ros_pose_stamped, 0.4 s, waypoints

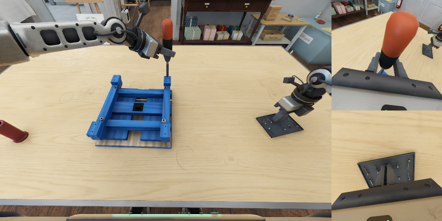R 418 -464 15, 0 0 -100, 26 -97 0, 4. L 598 -11 209, 43 -76 -49, -87 -50 1, 36. Base. Head 0 52. Camera 115 0 457, 62 0 -79, 0 -100 0
right_pose: {position: {x: 0.4182, y: -0.4643, z: 0.0150}, orientation: {x: 0.991, y: 0.130, z: 0.000, w: 0.000}}
right_gripper: {position: 0.0041}
left_pose: {position: {x: 0.5978, y: -0.0110, z: 0.2086}, orientation: {x: 0.749, y: -0.430, z: 0.436, w: 0.254}}
left_gripper: {position: 0.0362}
base: {forward: 0.0000, left: 0.0000, turn_left: 0.000}
head: {pan: 0.001, tilt: 0.909}

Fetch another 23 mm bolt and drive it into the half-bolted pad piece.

right_pose: {position: {x: 0.4184, y: -0.4642, z: 0.0150}, orientation: {x: 0.991, y: 0.130, z: 0.000, w: 0.000}}
right_gripper: {position: 0.0000}
left_pose: {position: {x: 0.5978, y: -0.0108, z: 0.2068}, orientation: {x: 0.749, y: -0.431, z: 0.434, w: 0.254}}
left_gripper: {position: 0.0262}
